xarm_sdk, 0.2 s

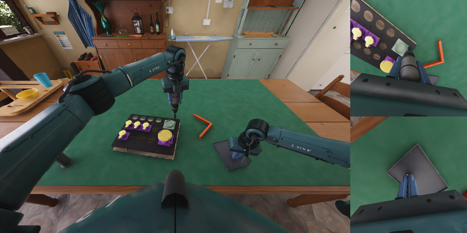R 380 -288 16, 5 -2 -100, 23 97 -1, 2. L 573 0 193, 0 0 -100, 26 -97 0, 35. Base. Head 0 44. Camera 111 0 539, 72 0 -70, 0 -100 0
right.set_servo_cartesian([379.9, -287.7, 15.6, -179.5, 2.8, 166.9])
right.set_gripper_position(15)
left.set_servo_cartesian([572.8, -0.3, 192.8, -179.9, -0.2, 15.0])
left.set_gripper_position(273)
base.move(0.0, 0.0, 0.0)
head.move(0.0, 44.1)

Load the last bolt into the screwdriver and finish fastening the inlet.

right.set_servo_cartesian([379.7, -287.8, 15.6, -179.5, 2.8, 166.8])
right.set_gripper_position(0)
left.set_servo_cartesian([572.8, -0.3, 186.8, -179.9, -0.3, 15.0])
left.set_gripper_position(197)
base.move(0.0, -0.1, 0.0)
